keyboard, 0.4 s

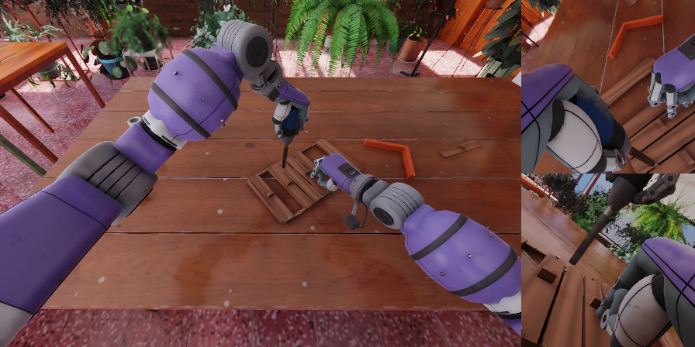R 153 452 369, -27 84 47, -42 -54 73, 0, tips 21 44 81, 18 47 124, 6 44 75, -10 40 66. L 67 320 403, -3 100 0, -87 -3 -49, 27, tips 16 -27 124, 21 -69 125, 4 -68 124, -12 -65 121. Base. Head 0 50. Camera 478, 0 77 64, 100 0 0

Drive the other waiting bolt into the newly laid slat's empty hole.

L> a1 f9 x15
